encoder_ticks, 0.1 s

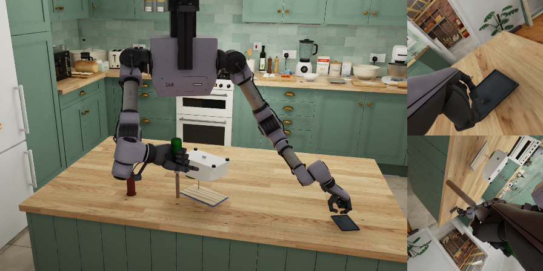R joints 38 3 58 -104 104 -9, 573 -21 375, 42 90 -13, -87 36 -32, 0, tips 33 78 94, 26 110 121, 5 38 67, -11 32 64, -25 27 65. L joints 1 31 58 -7 -52 84, 362 645 28, 0 -1 -100, -19 -98 1, 0, tips 15 -36 108, 22 -57 110, 5 -43 74, -11 -40 66, -27 -38 60. Torso joints 576. Base. Camera 1739 -163 901, -93 14 -33, 14 99 1
2478,2078,2712,864,3234,1950,0,33,78,94,26,110,121,5,38,67,-11,32,64,-25,27,65,2058,2399,2711,1971,1452,3006,0,15,-36,108,22,-57,110,5,-43,74,-11,-40,66,-27,-38,60,576,0,0,2048

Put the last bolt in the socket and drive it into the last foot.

2480,2078,2712,862,3236,1954,0,33,78,94,26,110,121,6,44,59,-11,42,53,-26,37,45,2063,2397,2703,1969,1455,3005,0,15,-36,108,21,-57,110,5,-43,74,-11,-40,66,-27,-38,59,576,0,0,2048
